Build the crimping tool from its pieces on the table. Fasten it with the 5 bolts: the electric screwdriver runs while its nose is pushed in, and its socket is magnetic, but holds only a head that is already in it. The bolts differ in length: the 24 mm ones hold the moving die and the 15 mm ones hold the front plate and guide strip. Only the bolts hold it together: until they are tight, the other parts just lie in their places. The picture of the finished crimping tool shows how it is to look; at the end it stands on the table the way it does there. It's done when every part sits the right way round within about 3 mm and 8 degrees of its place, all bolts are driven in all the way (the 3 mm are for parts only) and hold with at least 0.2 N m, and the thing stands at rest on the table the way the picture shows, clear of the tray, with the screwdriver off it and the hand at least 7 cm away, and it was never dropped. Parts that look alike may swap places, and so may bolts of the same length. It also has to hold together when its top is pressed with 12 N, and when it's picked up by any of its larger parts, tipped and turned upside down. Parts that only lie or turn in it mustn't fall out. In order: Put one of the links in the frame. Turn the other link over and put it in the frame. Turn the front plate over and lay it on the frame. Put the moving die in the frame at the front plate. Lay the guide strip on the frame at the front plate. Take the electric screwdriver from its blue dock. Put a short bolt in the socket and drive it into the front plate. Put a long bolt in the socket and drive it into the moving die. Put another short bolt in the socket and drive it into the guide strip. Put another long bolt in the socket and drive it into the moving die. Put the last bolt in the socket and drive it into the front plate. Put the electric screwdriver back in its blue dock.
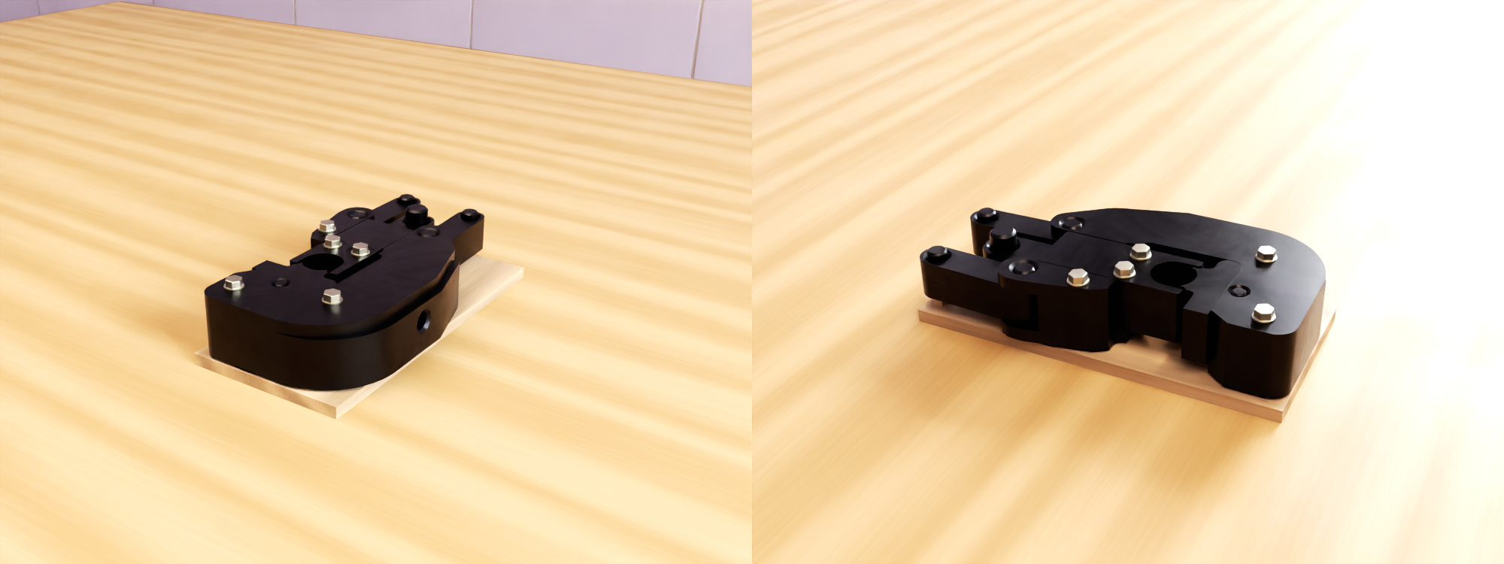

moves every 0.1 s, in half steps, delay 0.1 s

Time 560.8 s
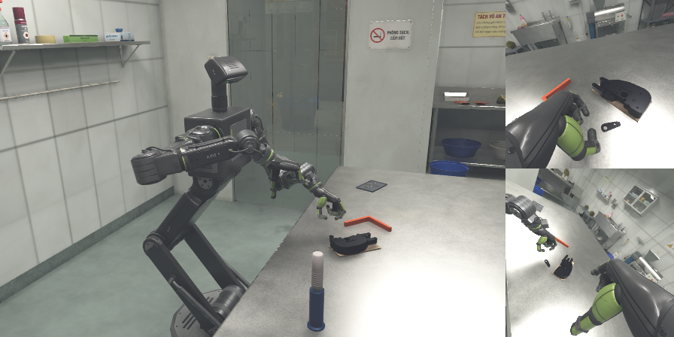C517 R529612571521598507593478531069t515488623i515601625m507543574r490540566l479539559e425584548 L573670633496590457400500509014t517474606i517433608m506456574r490460566l479461560e529655724

L501544477e512494497
L499546476
L496538480
L495526489
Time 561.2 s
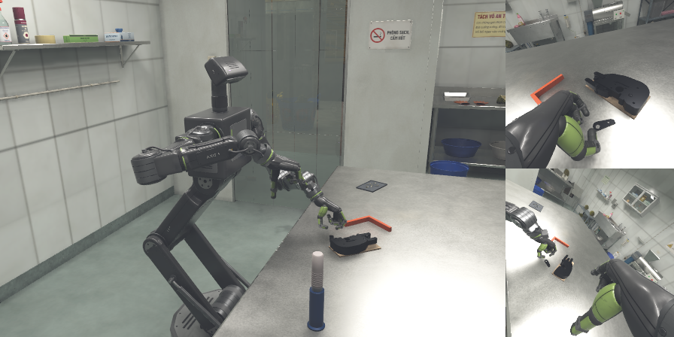C517 R529612571521598507593478531069t515488623i515601625m507543574r490540566l479539559e425584548 L573679628495590457401500510014t517474606i517433608m506456574r490460566l479461560e529655723

L496518493
L497512495
hold
L500500502
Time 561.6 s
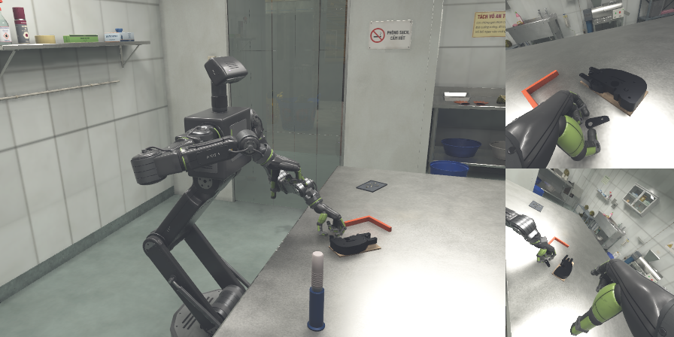C517 R529612571521598507593478531069t515488623i515601625m507543574r490540566l479539559e425584548 L573683626495590457400500510014t517474606i517433608m506456574r490460566l479461560e528655722

hold
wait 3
L498500502
hold
L498500502
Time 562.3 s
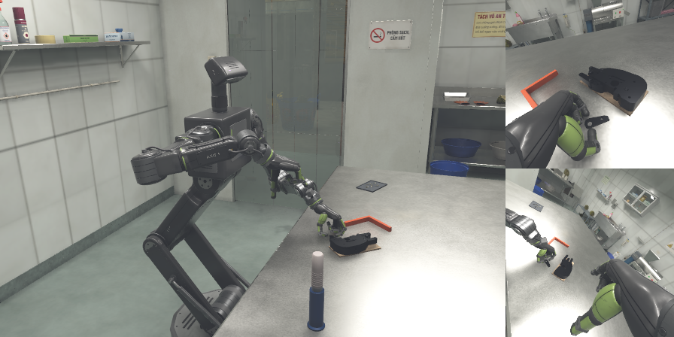C517 R529612571521598507593478531069t515488623i515601625m507543574r490540566l479539559e425584548 L573683626495590457400500510014t517474606i517433608m506456574r490460566l479461560e528655722

L500500502
L500502502
Lt500495500i500505500
L498500502
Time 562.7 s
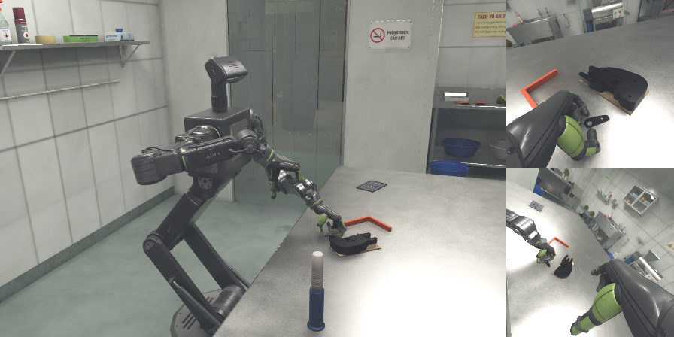C517 R529612571521598507593478531069t515488623i515601625m507543574r490540566l479539559e425584548 L573684626495590457400500510015t517474606i517433608m506456574r490460566l479461560e528655722

hold
Lt500498500i500501500
Lt500500499i500502499m500500499r500500499l500500499
Lt500497498i501506497m500500497r500500497l500500498
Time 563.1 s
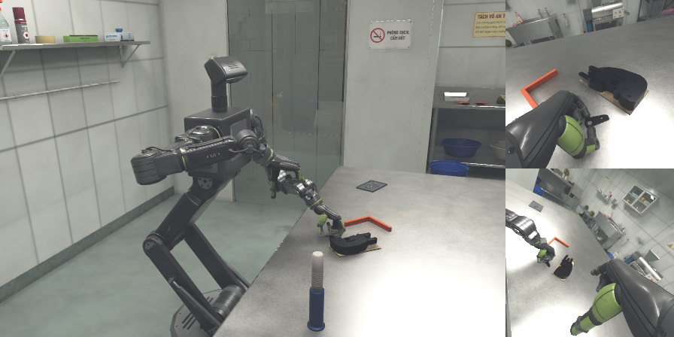C517 R529612571521598507593478531069t515488623i515601625m507543574r490540566l479539559e425584548 L573684626495590457400500510008t517470606i518437608m506457574r490460566l479461560e528655722

Lt501494497i502508496l500500497
L498500500i501507497m500500497r500500497
L498500500t500496499i500505499m500500497r500500497l501500497
Lt500497499i500504499m500500497r500500497
